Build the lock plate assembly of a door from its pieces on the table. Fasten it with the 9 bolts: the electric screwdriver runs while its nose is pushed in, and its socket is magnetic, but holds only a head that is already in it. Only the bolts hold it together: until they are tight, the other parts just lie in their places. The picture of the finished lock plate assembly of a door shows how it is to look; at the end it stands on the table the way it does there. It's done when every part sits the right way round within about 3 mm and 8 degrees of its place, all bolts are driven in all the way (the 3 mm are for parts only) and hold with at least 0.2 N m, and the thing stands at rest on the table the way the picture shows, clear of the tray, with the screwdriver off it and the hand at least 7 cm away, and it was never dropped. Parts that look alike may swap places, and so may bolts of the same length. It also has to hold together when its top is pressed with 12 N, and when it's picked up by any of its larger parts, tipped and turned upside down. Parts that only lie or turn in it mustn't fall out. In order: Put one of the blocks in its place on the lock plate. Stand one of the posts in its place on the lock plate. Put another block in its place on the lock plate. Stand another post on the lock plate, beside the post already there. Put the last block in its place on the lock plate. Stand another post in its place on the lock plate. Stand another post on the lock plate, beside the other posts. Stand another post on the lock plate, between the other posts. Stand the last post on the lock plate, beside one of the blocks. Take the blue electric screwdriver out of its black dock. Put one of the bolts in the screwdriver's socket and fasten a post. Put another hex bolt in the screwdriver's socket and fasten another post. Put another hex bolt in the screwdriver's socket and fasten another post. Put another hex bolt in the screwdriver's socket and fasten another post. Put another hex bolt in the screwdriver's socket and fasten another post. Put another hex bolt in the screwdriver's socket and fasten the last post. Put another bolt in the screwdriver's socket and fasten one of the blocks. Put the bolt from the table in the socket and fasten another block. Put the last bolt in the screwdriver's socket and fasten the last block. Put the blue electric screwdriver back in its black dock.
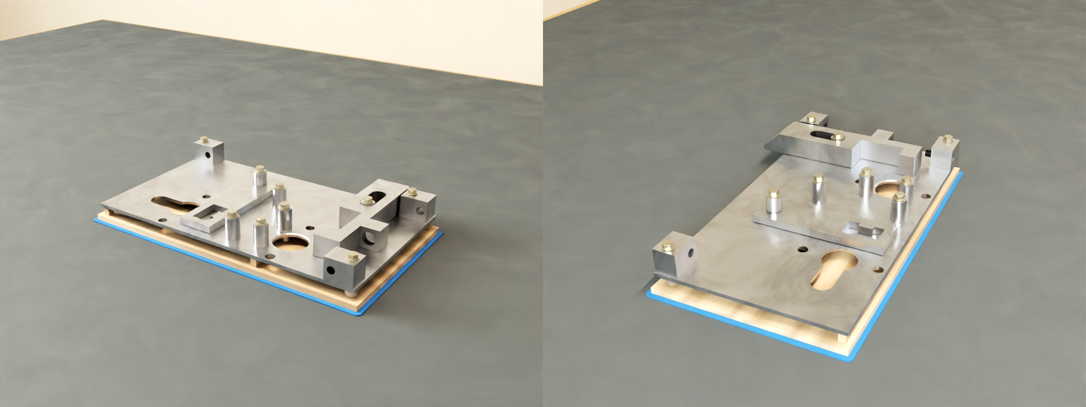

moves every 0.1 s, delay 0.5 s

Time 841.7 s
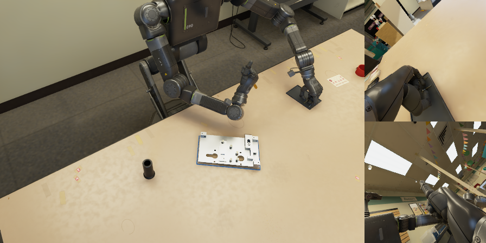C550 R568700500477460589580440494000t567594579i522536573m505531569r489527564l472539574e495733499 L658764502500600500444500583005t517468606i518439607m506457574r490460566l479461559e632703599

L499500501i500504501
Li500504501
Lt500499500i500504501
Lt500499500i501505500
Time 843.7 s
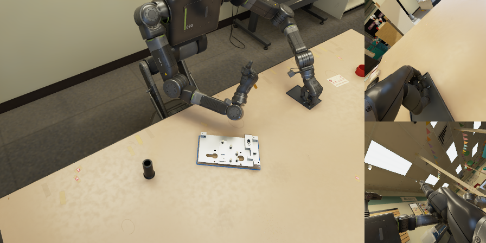C550 R568700500477460589580440494000t567594579i522536573m505531569r489527564l472539574e495733499 L658764502500600500444500583000t518462606i520448608m507457568r490459561l479460555e632703599

L500495502t500498500
L500493500500500499500
L499492500
L499490500
L499489500
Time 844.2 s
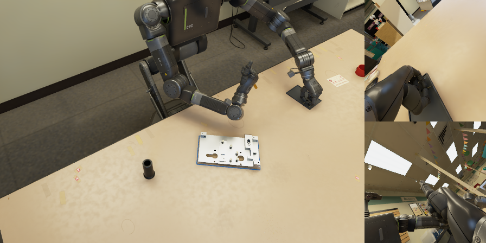C550 R568700500477460589580440494000t567594579i522536573m505531569r489527564l472539574e495733499 L658764502499600500444499583000t518462606i520448608m507457568r490459561l479460555e627711599

L499488500m500500501l500500501
L498490501
hold
L499497500
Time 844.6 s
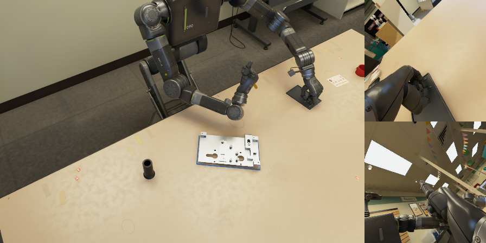C550 R568700500477460589580440494000t567594579i522536573m505531569r489527564l472539574e495733499 L658762502500600500444500583000t518462606i519448608m507457568r490459561l479460555e628710599

L499498500
hold
hold
Lr500500501
